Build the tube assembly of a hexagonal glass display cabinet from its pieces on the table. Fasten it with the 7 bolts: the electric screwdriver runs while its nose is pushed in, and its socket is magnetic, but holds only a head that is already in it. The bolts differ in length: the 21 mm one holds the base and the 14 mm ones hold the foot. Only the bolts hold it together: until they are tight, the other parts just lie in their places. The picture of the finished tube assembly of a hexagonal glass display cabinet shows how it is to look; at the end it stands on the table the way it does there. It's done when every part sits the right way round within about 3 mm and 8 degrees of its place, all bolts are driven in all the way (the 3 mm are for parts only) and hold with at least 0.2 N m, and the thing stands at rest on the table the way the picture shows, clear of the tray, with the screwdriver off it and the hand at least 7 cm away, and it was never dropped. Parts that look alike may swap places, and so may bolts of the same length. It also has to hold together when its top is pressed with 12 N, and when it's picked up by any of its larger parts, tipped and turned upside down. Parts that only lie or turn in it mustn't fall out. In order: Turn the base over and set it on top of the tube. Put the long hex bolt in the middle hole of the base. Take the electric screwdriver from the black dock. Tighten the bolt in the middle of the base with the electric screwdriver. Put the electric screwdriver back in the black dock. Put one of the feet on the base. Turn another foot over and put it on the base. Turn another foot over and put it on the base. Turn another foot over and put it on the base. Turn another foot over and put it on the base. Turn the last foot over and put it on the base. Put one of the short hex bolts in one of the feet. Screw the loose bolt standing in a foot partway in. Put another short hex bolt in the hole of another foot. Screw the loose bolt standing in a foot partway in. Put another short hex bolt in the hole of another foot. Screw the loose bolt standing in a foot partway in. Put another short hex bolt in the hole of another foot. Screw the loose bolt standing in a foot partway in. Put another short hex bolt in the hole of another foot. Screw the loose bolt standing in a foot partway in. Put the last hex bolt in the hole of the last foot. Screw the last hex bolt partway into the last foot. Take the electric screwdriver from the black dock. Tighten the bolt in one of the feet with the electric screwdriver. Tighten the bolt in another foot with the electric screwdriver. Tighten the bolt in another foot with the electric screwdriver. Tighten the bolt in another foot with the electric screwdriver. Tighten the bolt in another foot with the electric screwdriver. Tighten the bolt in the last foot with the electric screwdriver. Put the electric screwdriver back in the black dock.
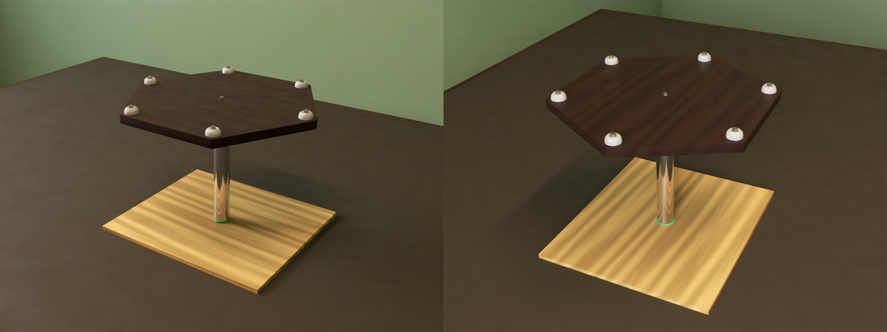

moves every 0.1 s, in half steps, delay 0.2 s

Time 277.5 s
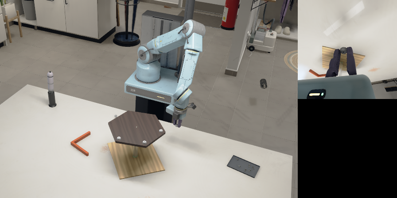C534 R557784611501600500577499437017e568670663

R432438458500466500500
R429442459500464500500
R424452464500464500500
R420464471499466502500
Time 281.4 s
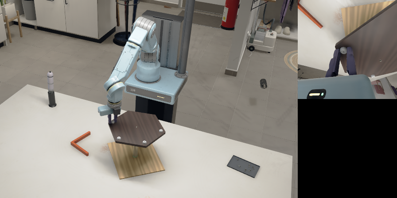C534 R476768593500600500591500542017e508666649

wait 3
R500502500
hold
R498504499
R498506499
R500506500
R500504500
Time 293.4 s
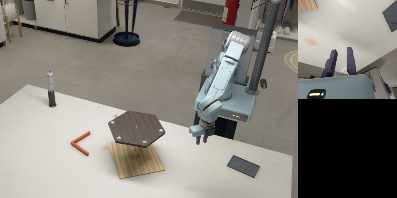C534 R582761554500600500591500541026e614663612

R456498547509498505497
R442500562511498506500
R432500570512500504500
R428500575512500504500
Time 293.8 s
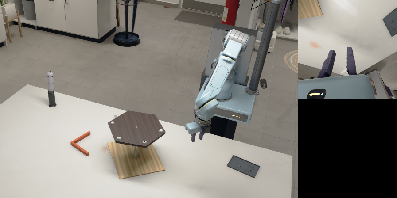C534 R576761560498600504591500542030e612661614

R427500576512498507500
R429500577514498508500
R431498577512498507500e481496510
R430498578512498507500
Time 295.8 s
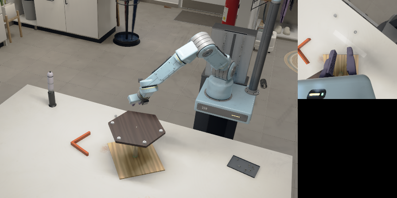C534 R503772641475585547588500547028e574672620

R447570556511498508500
R448568554512498507500
R448566554511498508500e457590488
R450566555511498508500
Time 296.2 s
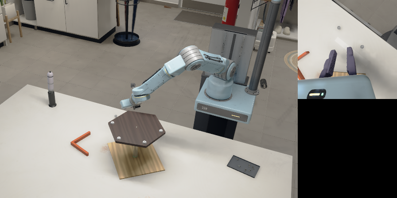C534 R492787654470578555588500548028e563689616

R452566551510498507500
R457562545509498505500
R469554533507498504500
R482542520504498505500
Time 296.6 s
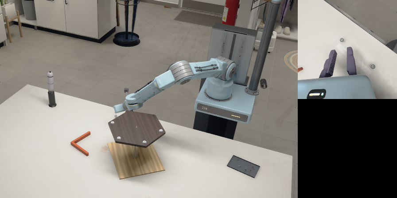C534 R481802666466572561587500549028e553708615

R491526509503500504500
R496512503
hold
hold
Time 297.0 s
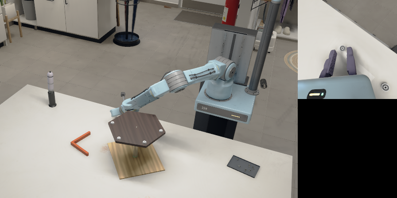C534 R476811671464568564587500549028e549720616

hold
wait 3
R500502500
hold
hold
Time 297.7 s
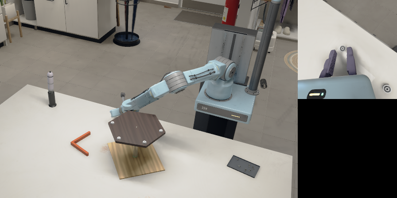C534 R476811671464568564587500549028e549720616

hold
R496504503
R492512507
R488518509
R487520507
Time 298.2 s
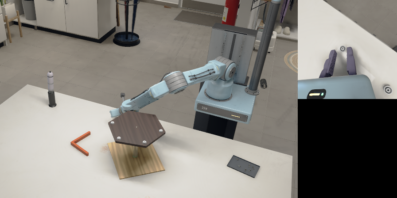C534 R475812672464568564587500549028e549721616

R493518505
R496514503
R498506499
R498502499
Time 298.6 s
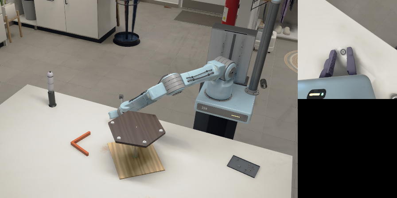C534 R473816673464568564587500549028e547725618

R498500499500498500488
hold
R500500500500500500500
R500500500500500500496
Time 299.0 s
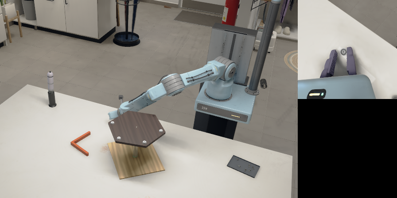C534 R473817673463568563587500550019e546726618

hold
hold
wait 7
R500498500495502497500
R500496500489502492500
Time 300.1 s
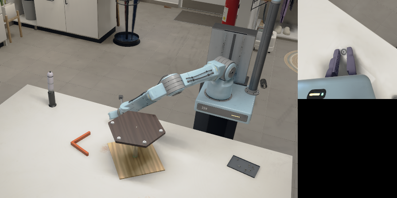C534 R473817673463568563587500550018e546725618

R501496503478500486500
R502498501466500479500
R500496500457500474500
R497496501454500475500
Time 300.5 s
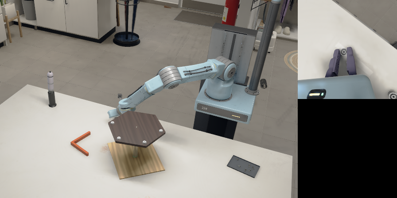C534 R473816673469578555587499549018e542719625

R498498499454502475500
R501500498455502473500
R500500500455500473500
R500500500454500475500e474506636
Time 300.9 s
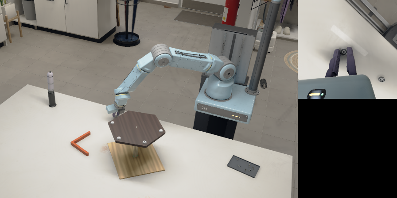C534 R473816673486595527587500549018e531703653

R500500500454500475500
R501500498453500473500
R500500500455500473500
R498502499457500474500
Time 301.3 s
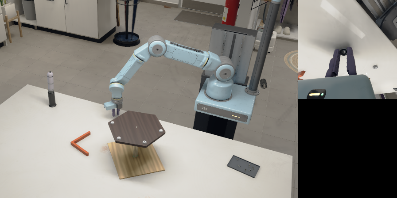C534 R473816673504600494587500550018e526704682

R498504504467502482500
R495506509482502490500
R494508511502500501500
R491508516519500510500
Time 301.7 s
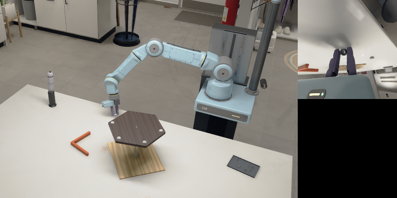C534 R473816673518593468587500549018e524714700

R490508518532500517500
R490508518539500521500
R492506514537500520500
R494504511527500517500
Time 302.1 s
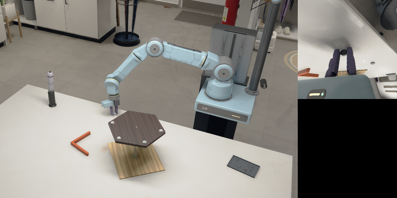C534 R471818676510598483587500549018e524712696

R496502507517500511500
R498502504507500504514
R498500499503500499506
hold
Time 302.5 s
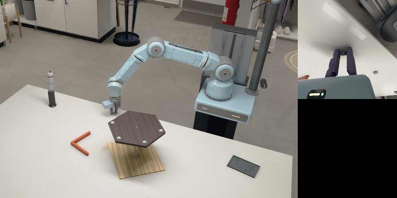C534 R470818678500600500587500549018e525707685

R501500498
hold
hold
R502500501
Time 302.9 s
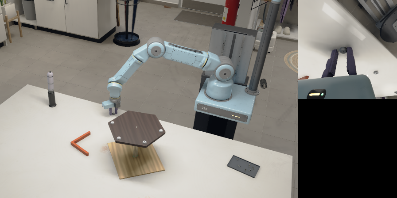C534 R470818678500600500587499549024e525707684

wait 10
R497500501
R497500501499500502491
hold
hold
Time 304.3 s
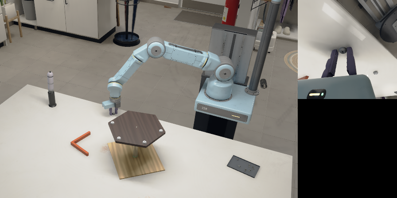C534 R470818678500600500587500549024e525707684

hold
hold
R500500500500500500496
hold
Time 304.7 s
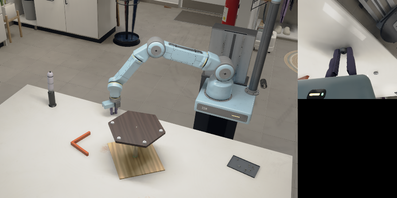C534 R470818678500600500587500549018e525707685

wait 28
R500496500
R500490500
R503478499
R508462493
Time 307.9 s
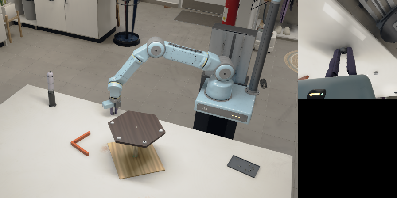C534 R470818678500600500587500549018e525707685

R515444485
R527432476
R536424467499502497500
R541416458
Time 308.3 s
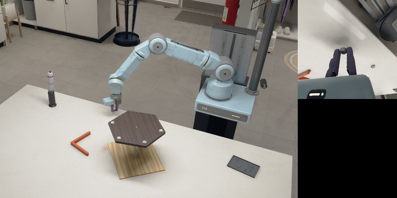C534 R472810677499600500587501549018e527699684

R544414453501502498500
R548416453500504500500
R549418456
R546416457501502498500e553430470
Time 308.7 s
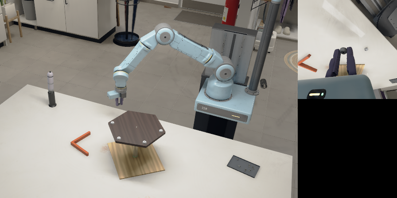C534 R480793669500600500588500548018e535682679

R545416454501504498500
R542422452
R536432447
R527444433500502500500
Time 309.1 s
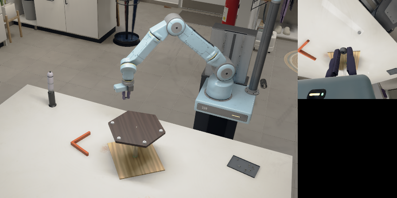C534 R490774659500600500589500546018e547667673

R518464421500504500500
R509482407
R501496401501502498500
R500502395
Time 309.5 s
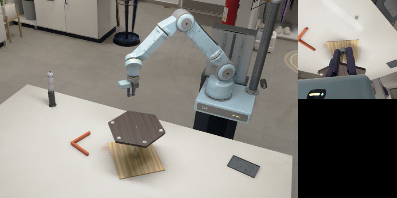C534 R496762644500600500590500544018e556659666

R498504408500502500500
R499508427
R499512447497502501500
R500514470
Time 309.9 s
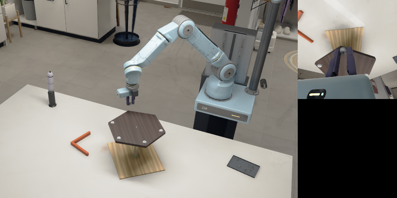C534 R496762623501600501590499543018e555664655

R498508487
R500504496
hold
hold
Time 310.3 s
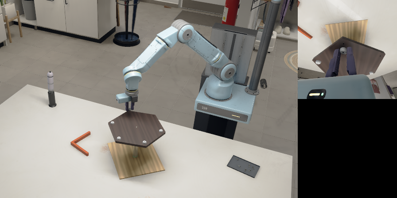C534 R496764616500600499591500542018e554667650

hold
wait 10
R500506500
R499512502
R499514502
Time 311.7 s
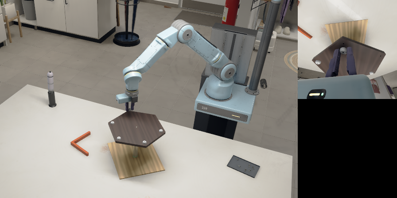C534 R496764616500600499591500542018e554667650

R500514500
R500510500
hold
R500500500
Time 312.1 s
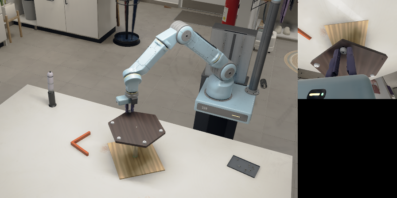C534 R496768616500600499591500542018e553669650

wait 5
R500504500
R500506500
R500506500
R498504499
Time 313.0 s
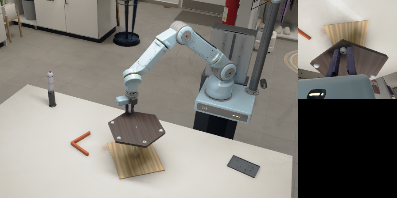C534 R496768616500600499591500542018e552669650

R498504499
R500500500
hold
hold
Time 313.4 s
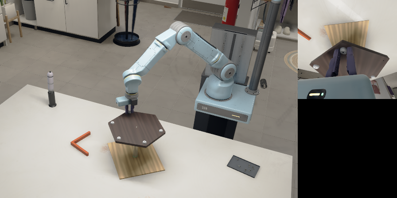C534 R496769616500600499591500542018e552669650

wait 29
R500500500500500500515
R500500500500500500508
hold
hold
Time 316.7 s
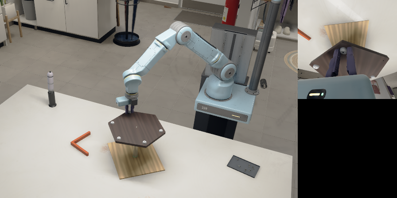C534 R496769616500600499591500542018e552669650

hold
R502498501
R504494502
R504488502
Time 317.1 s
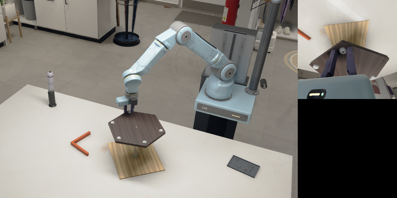C534 R496769616500600499591500542026e552669650

R499482502503504499505
R494476506504510500500
R488476514506518501497
R480480528510532503500
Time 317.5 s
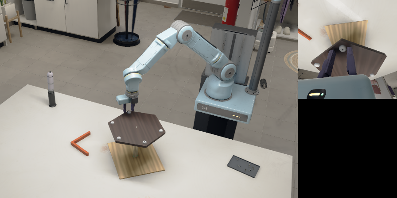C534 R496766616500600501592499540030e553668650

R472488535512544502500
R466496541515550501500
R466502545517554502500
R472506544518556501500
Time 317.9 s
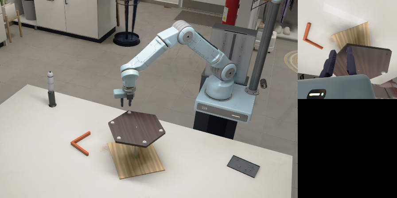C534 R491762622500600508599499515028e554668648

R483514541519558499500
R492524539518558496500
R504532534517558493500
R513540530516556491500
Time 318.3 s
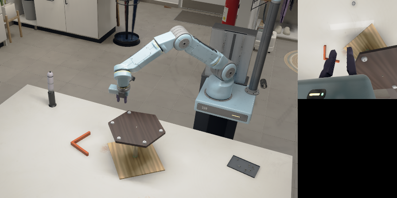C534 R486764632507598520596499472028e551674644

R517546527515556490500
R520546527513556489500
R519544528513556489500
R520546527512556486500
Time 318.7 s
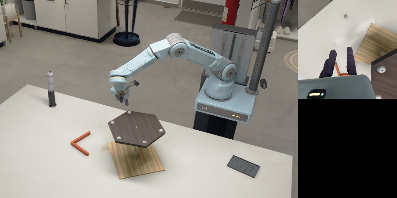C534 R489773638523594525575499434028e547682641

R518546526510556485500
R518546526509556484500
R519546524505558482500
R520546522502558483500
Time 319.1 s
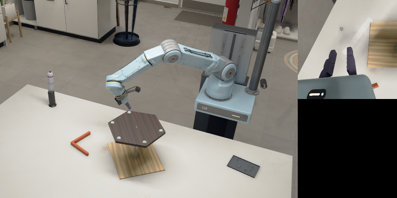C534 R493783644542589518541499409028e541692642

R520546522502558483500
R518544521501556482500
R515544522499556481500
R515544522496556482500
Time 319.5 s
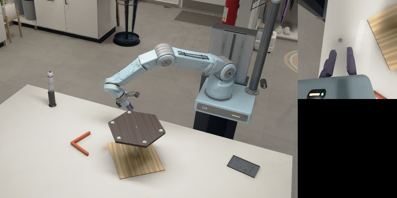C534 R498793648557582498498499400028e534700648

R516544520495556484500
R516546518494556485500e481530535
R512544516493550487500
R507540513494536490500
